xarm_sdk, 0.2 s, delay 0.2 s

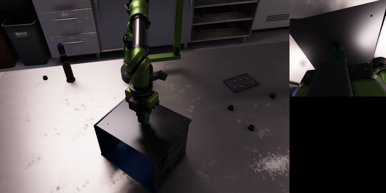R 500 -21 973, 1 1 -100, -70 -72 -1, 7. Camera 1039 -63 1587, -72 7 -69, 13 99 -4
arm.set_servo_cartesian([499.6, -20.5, 973.3, -179.2, 0.2, -44.3])
arm.set_gripper_position(68)

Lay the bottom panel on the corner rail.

arm.set_servo_cartesian([495.4, -24.9, 965.9, -179.3, 0.2, -44.3])
arm.set_gripper_position(0)
